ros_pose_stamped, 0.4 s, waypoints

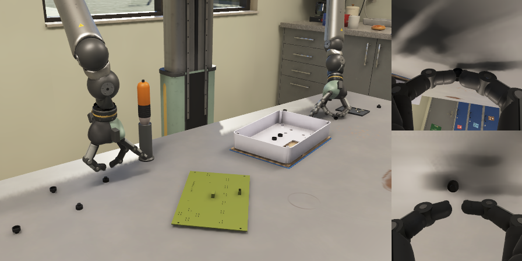R 273 -566 41, -9 2 -100, -4 100 2, 10, tips 0 -15 129, 23 103 129, 0 13 131, -23 103 129. L 342 371 10, 42 -47 -78, 62 77 -14, 3, tips 0 12 129, 23 -88 140, 0 -9 130, -23 -86 141. Base. Camera 1172 -986 514, -73 58 -35, 62 78 1
right_pose: {position: {x: 0.2727, y: -0.5662, z: 0.0414}, orientation: {x: 0.023, y: -0.999, z: -0.010, w: 0.043}}
right_gripper: {position: 0.0102}
right_thumb: {thumb_x: 0.0000, thumb_y: -0.0148, thumb_z: 0.1291}
right_index: {index_x: 0.0230, index_y: 0.1026, index_z: 0.1292}
right_middle: {middle_x: 0.0000, middle_y: 0.0131, middle_z: 0.1305}
right_ring: {ring_x: -0.0230, ring_y: 0.1026, ring_z: 0.1292}
left_pose: {position: {x: 0.3425, y: 0.3715, z: 0.0099}, orientation: {x: 0.291, y: 0.897, z: -0.168, w: 0.286}}
left_gripper: {position: 0.0027}
left_thumb: {thumb_x: 0.0000, thumb_y: 0.0119, thumb_z: 0.1286}
left_index: {index_x: 0.0230, index_y: -0.0875, index_z: 0.1401}
left_middle: {middle_x: 0.0000, middle_y: -0.0085, middle_z: 0.1304}
left_ring: {ring_x: -0.0230, ring_y: -0.0863, ring_z: 0.1409}
base: {forward: 0.0000, left: 0.0000, turn_left: 0.000}

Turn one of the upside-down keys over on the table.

right_pose: {position: {x: 0.2725, y: -0.5661, z: 0.0417}, orientation: {x: 0.023, y: -0.999, z: -0.010, w: 0.043}}
right_gripper: {position: 0.0107}
right_thumb: {thumb_x: 0.0000, thumb_y: -0.0146, thumb_z: 0.1285}
right_index: {index_x: 0.0230, index_y: 0.1027, index_z: 0.1294}
right_middle: {middle_x: 0.0000, middle_y: 0.0133, middle_z: 0.1307}
right_ring: {ring_x: -0.0230, ring_y: 0.1027, ring_z: 0.1294}
left_pose: {position: {x: 0.3411, y: 0.3720, z: 0.0086}, orientation: {x: 0.294, y: 0.897, z: -0.165, w: 0.286}}
left_gripper: {position: 0.0208}
left_thumb: {thumb_x: 0.0000, thumb_y: 0.0221, thumb_z: 0.1287}
left_index: {index_x: 0.0230, index_y: -0.0925, index_z: 0.1371}
left_middle: {middle_x: 0.0000, middle_y: -0.0188, middle_z: 0.1304}
left_ring: {ring_x: -0.0230, ring_y: -0.0953, ring_z: 0.1349}
